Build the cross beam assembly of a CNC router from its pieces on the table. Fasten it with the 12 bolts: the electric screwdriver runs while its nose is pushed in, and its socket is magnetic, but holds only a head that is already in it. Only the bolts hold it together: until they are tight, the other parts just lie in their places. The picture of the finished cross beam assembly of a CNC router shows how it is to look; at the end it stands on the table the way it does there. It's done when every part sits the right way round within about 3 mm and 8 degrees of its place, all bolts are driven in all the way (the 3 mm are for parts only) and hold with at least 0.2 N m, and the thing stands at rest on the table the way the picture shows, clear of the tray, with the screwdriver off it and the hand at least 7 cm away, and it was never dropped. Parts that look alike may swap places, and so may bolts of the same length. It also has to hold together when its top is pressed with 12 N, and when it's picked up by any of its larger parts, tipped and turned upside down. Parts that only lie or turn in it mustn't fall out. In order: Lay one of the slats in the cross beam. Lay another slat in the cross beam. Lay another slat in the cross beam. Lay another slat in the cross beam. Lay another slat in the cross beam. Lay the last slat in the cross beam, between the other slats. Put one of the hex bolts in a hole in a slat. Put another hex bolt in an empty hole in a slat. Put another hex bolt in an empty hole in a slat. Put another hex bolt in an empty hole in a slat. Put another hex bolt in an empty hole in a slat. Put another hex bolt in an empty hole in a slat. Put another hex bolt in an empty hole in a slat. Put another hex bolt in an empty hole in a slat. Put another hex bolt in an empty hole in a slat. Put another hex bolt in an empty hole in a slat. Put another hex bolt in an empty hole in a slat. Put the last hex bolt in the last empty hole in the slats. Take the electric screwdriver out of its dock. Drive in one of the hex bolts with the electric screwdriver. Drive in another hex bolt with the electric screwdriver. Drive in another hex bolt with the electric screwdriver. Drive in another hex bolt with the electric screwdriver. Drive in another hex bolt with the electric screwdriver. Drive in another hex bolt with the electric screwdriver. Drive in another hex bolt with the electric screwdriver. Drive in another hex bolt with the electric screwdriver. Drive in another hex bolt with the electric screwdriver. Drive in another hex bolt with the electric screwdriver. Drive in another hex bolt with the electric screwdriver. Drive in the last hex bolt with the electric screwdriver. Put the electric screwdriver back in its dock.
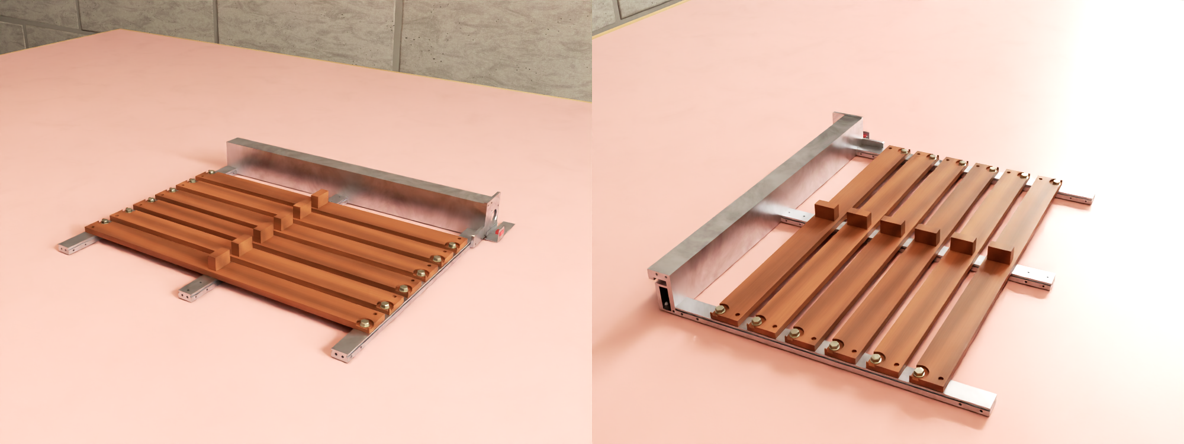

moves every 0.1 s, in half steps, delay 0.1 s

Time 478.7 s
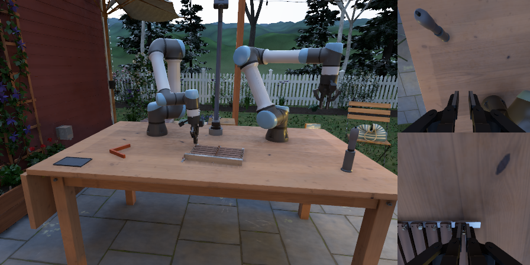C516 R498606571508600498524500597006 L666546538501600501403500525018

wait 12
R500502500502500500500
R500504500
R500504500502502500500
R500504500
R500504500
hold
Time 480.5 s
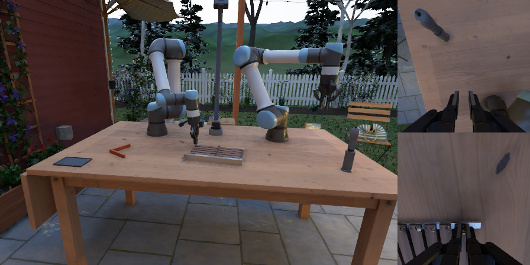C516 R498607571509600499525499597006 L666546538501600501403500525018

R500504500
hold
R498504500
R498504500
R498504502
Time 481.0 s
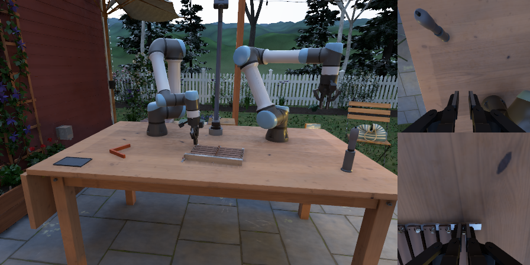C516 R498608571509600499525499597006 L666546538501600501403500525018

hold
hold
hold
hold
hold
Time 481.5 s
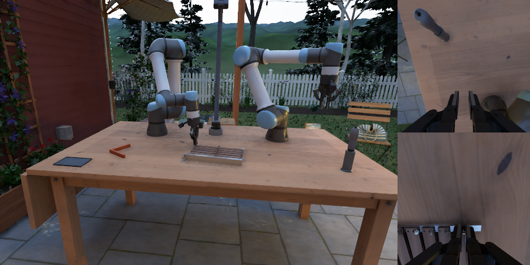C516 R498609571509600499525499597006 L666546538501600501403500525018

R500500500500500500514
R500500500500500500506
hold
hold
hold
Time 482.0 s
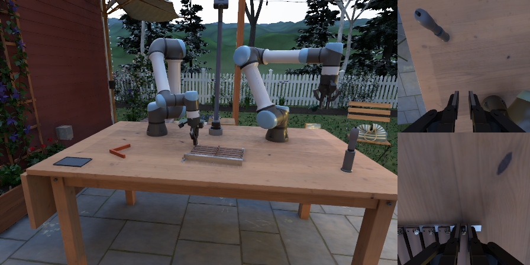C516 R498609571509600499525499597012 L666546538501600501403500525018

hold
hold
hold
hold
hold
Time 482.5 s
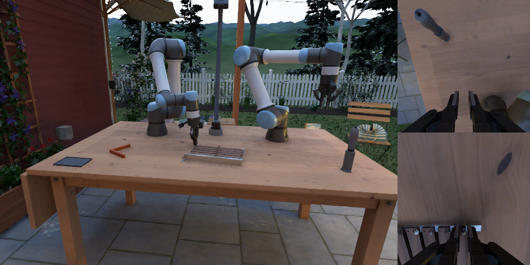C516 R498609571509600499525499597012 L666546538501600501403500525018

hold
hold
hold
hold
hold
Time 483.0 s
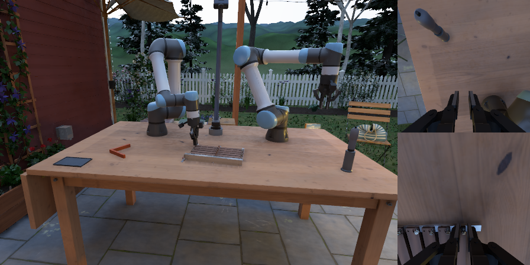C516 R498609571509600499525499597012 L666546538501600501403500525018

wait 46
L500500500500500500503
R500494500 L503506493494500501500
R502486498 L510514486486498503509
R509474496504506497500 L515526473474498505500
R521464492507514497503 L523538459461498507512
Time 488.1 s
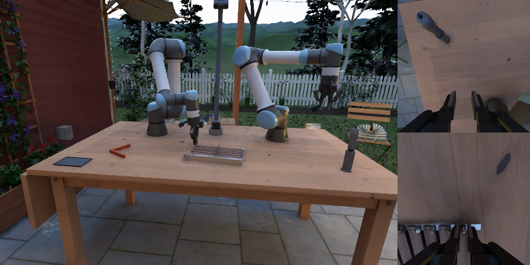C516 R498607571509600499526498597012 L667548536499600494403501524029

R532454488513524493500 L529552448449496510500
R542448484519536490500 L533562439437494512510
R541454482522546490495 L537564434431494513500
R541466482528552489500 L540562433431496513506
R536480485535556489500 L535558436439496511500
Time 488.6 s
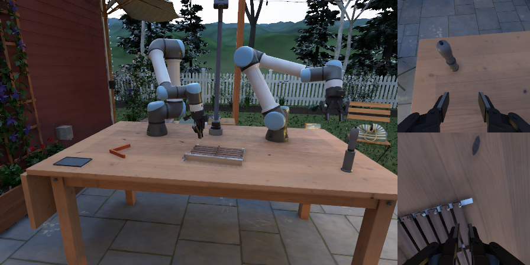C516 R506595568516598508550485585013 L674562522491587451402501520053

R529490491537558491500 L526552442449496510500
R525496493539560493500 L515542452463496507500
R523500494542558494500 L507532462474498505500
R523500492544556498500 L501520473
R523500494547556501503 L497512484494500501505
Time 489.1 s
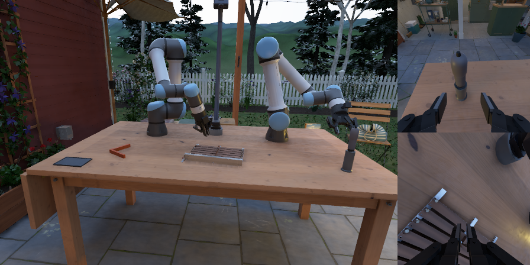C516 R515592565535589530584457532009 L680575507486560421402500518060

R521498494547552503503 L499506492
R521498494548550505503 L499502496498500500497
R521498492550548507495
R523500492552548508500 L500500500
R525506491553544510500
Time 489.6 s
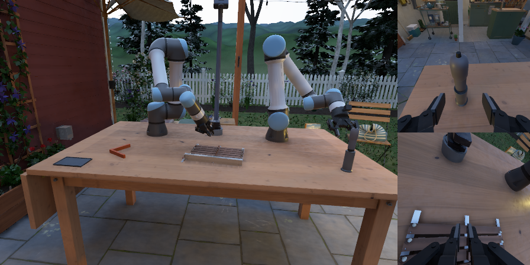C516 R521592563549573548587462469003 L680576506486558420402500518065

R528512489553540512500
R532522488549534513500
R533530490541526511500
R529536491530518507500
R521536492519512505500
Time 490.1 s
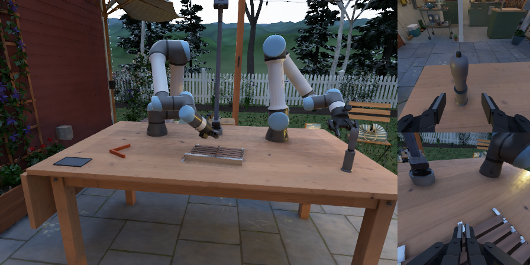C516 R529597560558556559574494433004 L680576506486558420402500518062

R511528496511506502500
R506518497
R502508498
hold
hold
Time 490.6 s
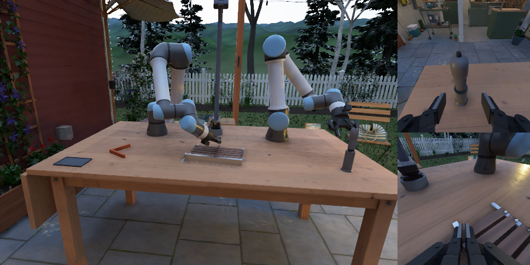C516 R532602558560552561571500430004 L680576506486558420402500518062

hold
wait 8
L501502494
L501506486
L501512475
L500518467
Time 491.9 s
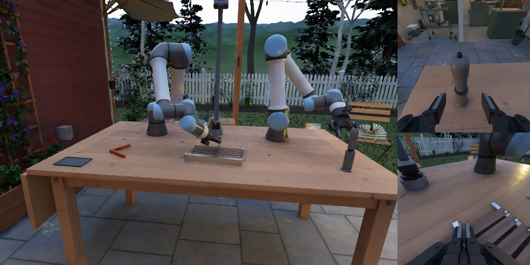C516 R532602558560552560571500430004 L680577504486558420402500518062

L499522462498498500500
L499524464
L498524468498500500500
L497518472
L496512480
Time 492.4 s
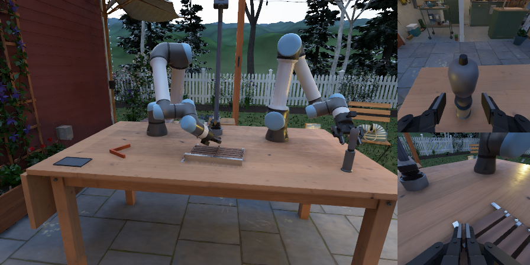C516 R532602559560552560571500430004 L680583494486558420401500517062

L498510490
L499506496
hold
hold
L500500500500500500460
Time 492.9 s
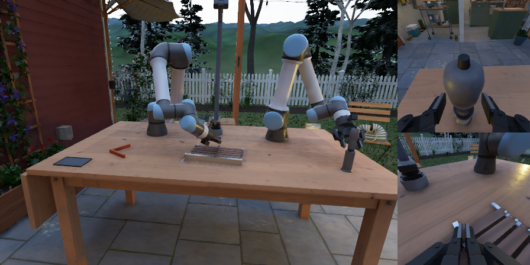C516 R532602558560552560571500430004 L680584492486558420401500517062

L500500500500500500460
L500500500500500500460
L500500500500500500466
L500500500
hold
hold
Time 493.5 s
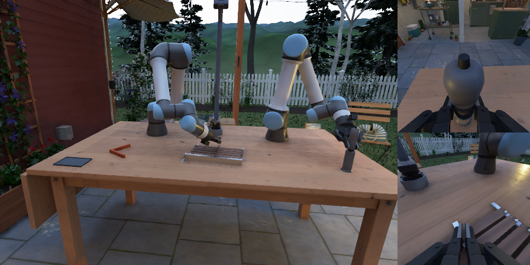C516 R532602558560552560571500430004 L680584492486558420401500517028

hold
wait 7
L500498500
L500494500
L500484500
L498470500
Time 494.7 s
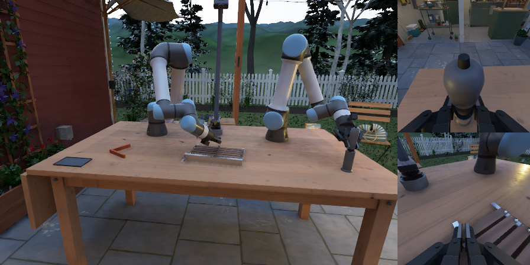C516 R532602558560552560571500430004 L680584492486558420401500517028

L498454500
L502438502
L504426501
L502420500
L502422498
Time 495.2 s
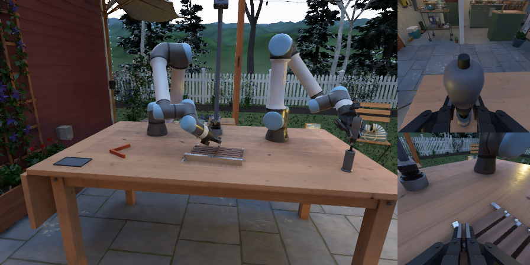C516 R532602558560552560571500430004 L680566492486558419401500517028

L500430498
L498446500
L498462500
L500478500
hold
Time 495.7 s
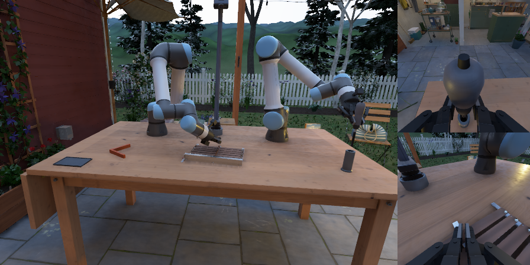C516 R532602559560552560571500430004 L680554492486558420401500517028

hold
hold
hold
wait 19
R500502500
R498506502
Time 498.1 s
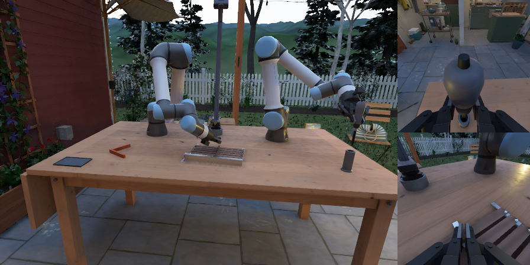C516 R532602558560552560571500430004 L680554492486558420401500517028

R499512504
R499514504
R499514504
R498510502
R498508500
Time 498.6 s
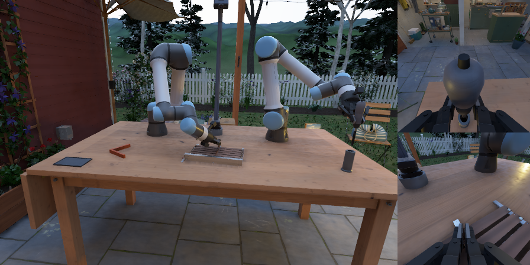C516 R531605559560552560571499430003 L680554492486558420401500517028

R500508500498498500497
hold
R500506500
R500506502500500502500
hold
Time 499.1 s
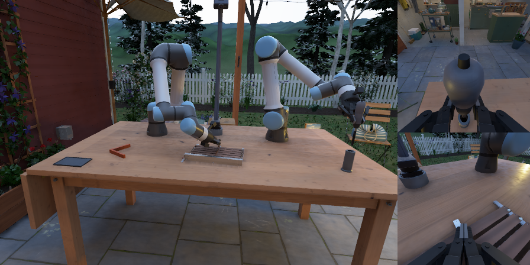C516 R531605559560552561572499430000 L680554492486558420401500517028

hold
hold
hold
hold
hold
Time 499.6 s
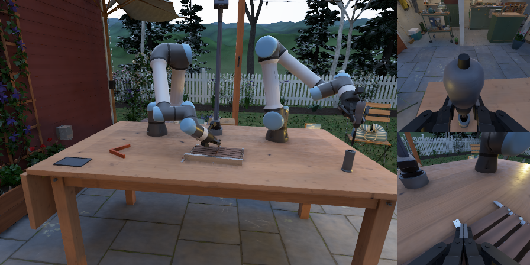C516 R531605559560552561572499430000 L680554492486558420401500517028

hold
hold
hold
hold
hold
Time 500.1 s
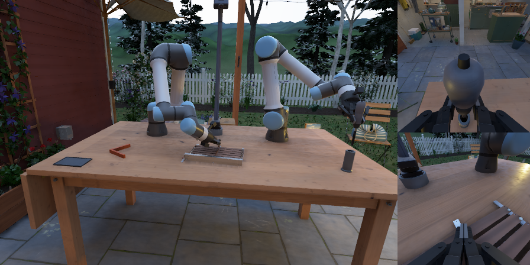C516 R531605559560552561572499430000 L680554492486558420401500517028

hold
L490500502500504500500
L478502504500508500500
L459506508502514500500
L439508509504522499500
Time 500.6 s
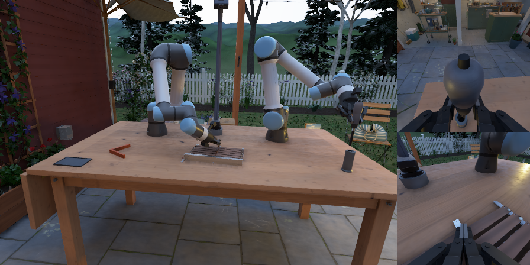C516 R531605559560552561572499430000 L675555493481558421403500523028

L419510513504528499500
L405514516506534499500
L398516519506538497500
L392516520506540497500
L394514520506538499500
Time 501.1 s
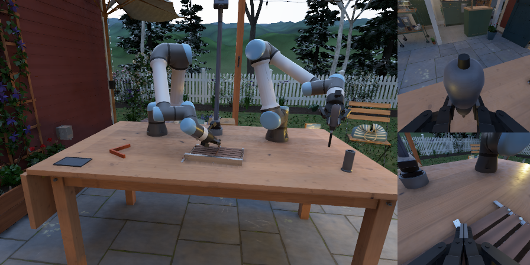C516 R531605559560552561572499430000 L649559497460562432414501552028

L398508519506538499500
L399506517504540499500
L397508517504540497500
L395512518504540497500
L398510519504538497500
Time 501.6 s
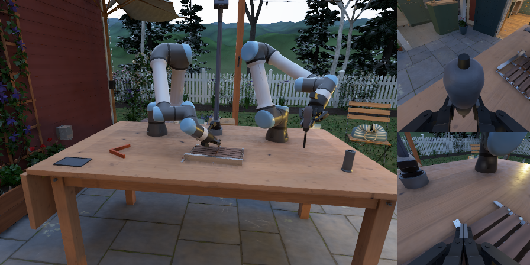C516 R531605559560552561572499430000 L621562502441566453438500578028

L396510521504538497500
L394510522503538495500
L395512524503540495500
L399514523502538498500
L396516521502538498500
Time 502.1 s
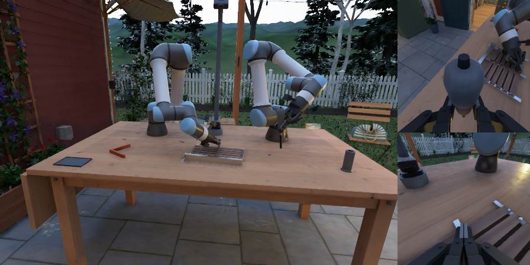C516 R531605559560552561572499430000 L596565508432569476466500594028

L396514521502538498500
L396512520501538496500
L397512517499538496500
L400514519499536496500
L402516520500536498500
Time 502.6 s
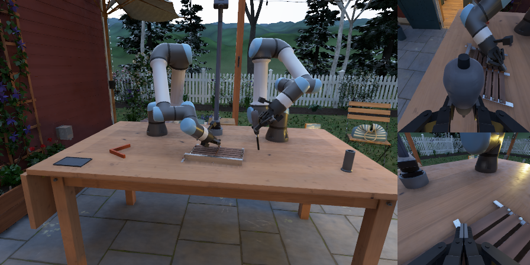C516 R531605559560552561572499430000 L565569514431573503504500600028

L414520516500530498500
L427526514500524498500
L447530510500516500500
L468532504500510500500
L486526501
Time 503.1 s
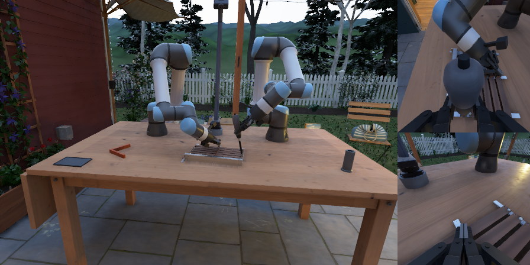C516 R531605559560552561572499430000 L549576517435574516524499597028

L496518501
L500508500
hold
hold
hold
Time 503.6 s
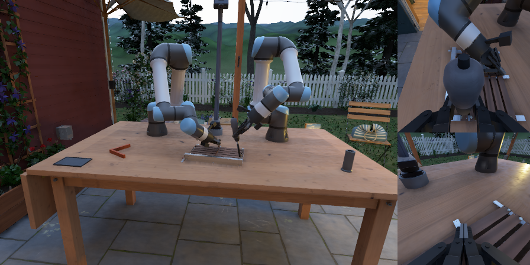C516 R531605559560552561572499430000 L548579517435574517524499597028

hold
hold
hold
hold
hold
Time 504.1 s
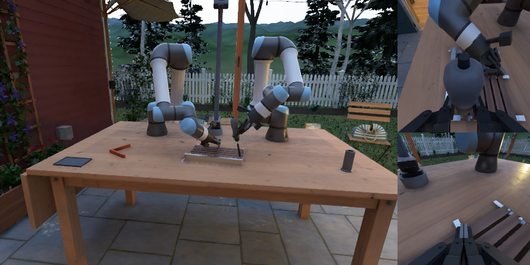C516 R531605559560552561572499430000 L548579517435574517524499597028

hold
hold
hold
hold
hold
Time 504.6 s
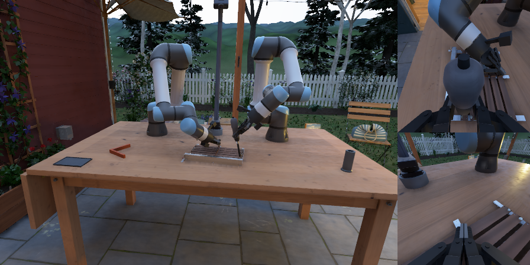C516 R531605559560552561572499430000 L548579517435574517524499597028

hold
hold
hold
hold
hold
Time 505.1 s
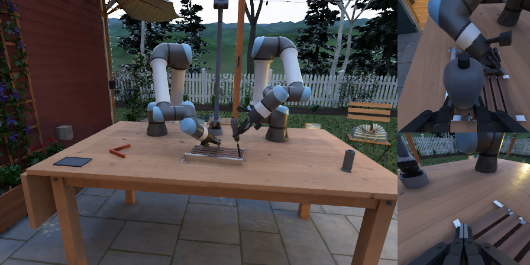C516 R531605559560552561572499430000 L548579517435574517524499597028

hold
hold
hold
hold
hold
